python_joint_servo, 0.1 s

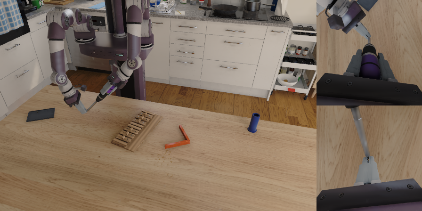R joints -9 62 7 89 42 33 42, 462 -42 84, -12 34 -93, 94 34 0, 2. L joints 8 8 66 87 82 44 -23, 417 86 197, 24 -66 -71, -79 29 -54, 35. Torso joints 770. Base. Camera 1396 602 876, -79 -19 -58, -23 97 0
right.servo_j([-0.163, 1.083, 0.121, 1.558, 0.727, 0.573, 0.728])
right.gripper.move(0.002)
left.servo_j([0.144, 0.131, 1.161, 1.517, 1.433, 0.771, -0.398])
left.gripper.move(0.035)
torso.move(0.770)
base.move(0.000, 0.000, 0.000)

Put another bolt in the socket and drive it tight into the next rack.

right.servo_j([-0.163, 1.085, 0.121, 1.556, 0.726, 0.574, 0.729])
right.gripper.move(0.000)
left.servo_j([0.145, 0.129, 1.160, 1.519, 1.433, 0.771, -0.397])
left.gripper.move(0.026)
